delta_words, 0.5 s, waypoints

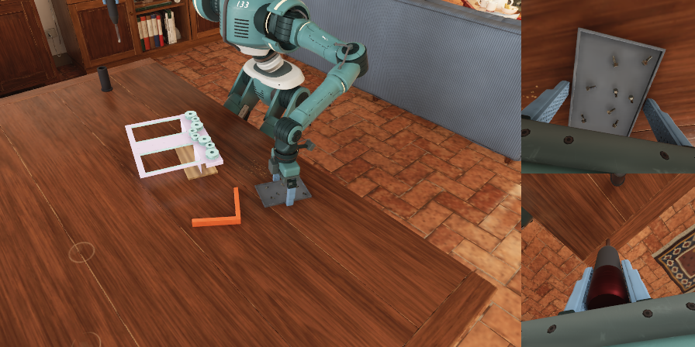R -601 479 1674, 0 100 0, -98 0 -19, 38. L 84 781 873, 0 100 0, 31 0 -95, 105. Base. Camera 1554, 1 64 77, 100 -2 0

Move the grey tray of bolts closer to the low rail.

R up 1 tipaway 0 close 10 L right 1 up 11 away 2 tipaway 0 open 5 B500500500
